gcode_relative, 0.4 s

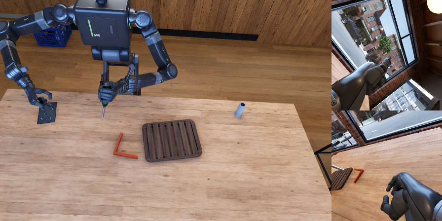R 454 -232 919, -14 79 -60, 97 -2 -26, 4, tips 18 33 106, 18 61 108, 6 43 74, -10 40 64, -22 39 59. L 528 41 1129, 21 -91 36, -93 -30 -20, 0, tips 66 -94 79, 22 -40 75, 5 -37 73, -11 -31 68, -28 -41 74. Base. Camera 1212 330 1881, -61 3 -79, -2 100 6

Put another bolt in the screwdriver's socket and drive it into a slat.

T1 G91 G1 X-1.4 Y-36.4 Z-28.5 A-15.0 B-1.3 C-16.1 S4.2
T1 M100 (ring) 0.0 -0.1 1.1
T2 G91 G1 X53.3 Y64.6 Z-26.2 A2.9 B2.7 C12.5 S0.0
